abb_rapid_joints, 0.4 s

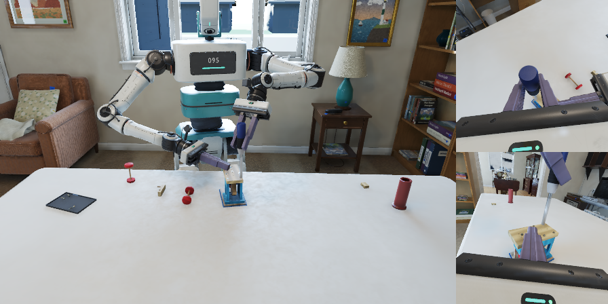R joints 25 47 -65 108 -48 -7 -88, 489 -28 118, 64 75 -20, 76 -65 0, 0. L joints 80 33 -83 103 -121 55 -147, 576 -4 237, 52 -47 -71, -68 -73 -1, 30. Torso joints 381. Base. Camera 1511 -280 642, -89 22 -40, 24 97 0
T_ROB_R: MoveAbsJ [25.4,46.9,-65.1,108.1,-47.6,-6.9,-88.2], vmax, fine, tool0;
T_ROB_R: g_MoveTo 0.0;
T_ROB_L: MoveAbsJ [80.3,32.7,-82.5,102.8,-120.5,54.6,-147.1], vmax, fine, tool0;
T_ROB_L: g_MoveTo 30.3;
Set_torso [381.5];
Set_base [0.0,0.0,0.0];

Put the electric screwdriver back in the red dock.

T_ROB_R: MoveAbsJ [25.7,47.0,-65.6,108.0,-47.4,-7.1,-88.3], vmax, fine, tool0;
T_ROB_R: g_MoveTo 2.5;
T_ROB_L: MoveAbsJ [82.7,32.6,-81.3,103.0,-117.6,56.7,-147.7], vmax, fine, tool0;
T_ROB_L: g_MoveTo 0.0;
Set_base [0.1,-0.1,0.0];
